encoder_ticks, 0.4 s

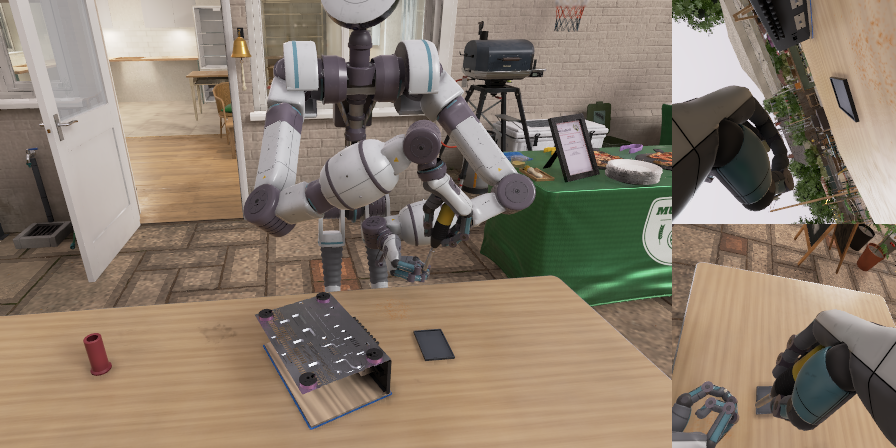R joints 59 13 -50 106 57 -101 9, 539 116 299, -23 -20 -95, 43 86 -28, 23, tips 21 34 152, 34 77 154, 8 80 154. L joints 49 34 -105 118 -52 -115 26, 459 134 130, 57 81 -15, -82 55 -15, 0, tips 25 -51 132, 28 -66 134, 8 -55 84. Torso joints 559. Base. Camera 1485 -258 782, -90 11 -42, 13 99 -1
2714,2200,1476,3257,2702,902,2150,23,21,34,152,34,77,154,8,80,154,2604,2432,856,3396,1462,742,2341,0,25,-51,132,28,-66,134,8,-55,84,559,0,0,2048

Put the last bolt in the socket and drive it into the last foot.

2797,2184,1326,3231,2811,970,2106,9,23,66,140,31,64,150,8,64,147,2605,2431,856,3397,1461,741,2339,0,25,-52,132,28,-65,134,8,-55,84,559,0,0,2048
